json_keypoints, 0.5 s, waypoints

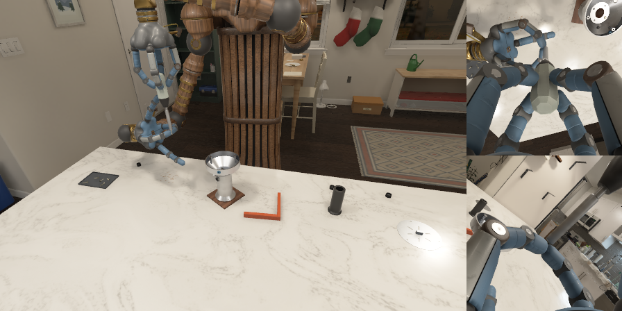R 620 -210 1031, 33 91 23, 94 -34 0, 0, tips 0 -8 163, 131 0 169, 0 8 163, -132 0 168. L 617 -217 1213, 2 1 -100, -30 96 0, 27, tips 0 23 177, 22 -1 177, -2 -24 178, -24 2 177. Base. Camera 1384 189 1434, -83 -18 -53, -19 98 -5
{"right": {"points": [579.8, -319.7, 1003.3, 610.5, -206.6, 1031.0, 629.3, -213.5, 1031.0], "thumb": [0.0, -8.2, 162.7], "index": [130.9, 0.0, 168.9], "middle": [0.0, 8.4, 163.0], "ring": [-131.6, 0.3, 168.3]}, "left": {"points": [613.8, -217.9, 1333.4, 609.5, -194.4, 1213.4, 623.5, -239.6, 1213.4], "thumb": [0.0, 23.1, 177.2], "index": [22.0, -1.2, 176.8], "middle": [-2.4, -23.8, 177.5], "ring": [-24.5, 2.0, 177.3]}, "base": [0.0, 0.0, 0.000]}

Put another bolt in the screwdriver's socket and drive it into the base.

{"right": {"points": [580.0, -320.0, 1002.2, 610.8, -207.0, 1030.3, 629.6, -213.9, 1030.2], "thumb": [0.0, -5.9, 160.5], "index": [130.1, 0.0, 169.8], "middle": [0.6, 5.4, 161.4], "ring": [-130.9, 0.3, 168.2]}, "left": {"points": [614.4, -215.8, 1339.6, 612.3, -199.7, 1219.6, 621.9, -230.7, 1219.7], "thumb": [0.0, 2.1, 165.0], "index": [-6.8, -1.0, 158.4], "middle": [-0.5, 6.4, 158.3], "ring": [7.4, 1.1, 157.4]}, "base": [-0.1, -0.3, 0.000]}
